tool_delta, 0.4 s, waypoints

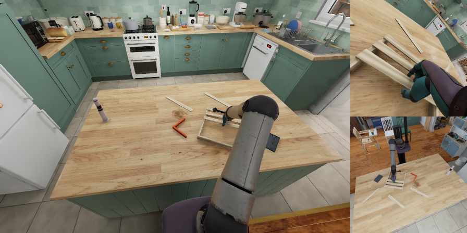R 362 749 684, 0 100 0, 37 0 93, 23, tips 14 20 124, 15 74 125, 7 43 74, -10 40 66, -22 38 59. Base. Camera 791, 0 71 70, 100 0 0

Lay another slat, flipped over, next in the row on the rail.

R500500456500500500501t500500500i500500500m500500500r500500500l500500500 B500500500
